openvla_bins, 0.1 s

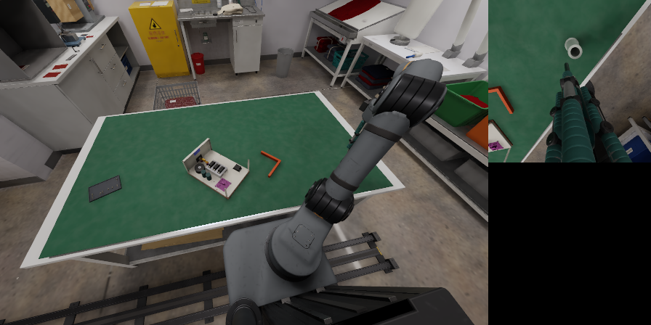R 485 -74 710, -2 60 80, 100 5 -2, 30. Base. Camera 772, 0 -60 -80

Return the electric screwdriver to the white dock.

135 132 134 128 128 128 0 128 128 128
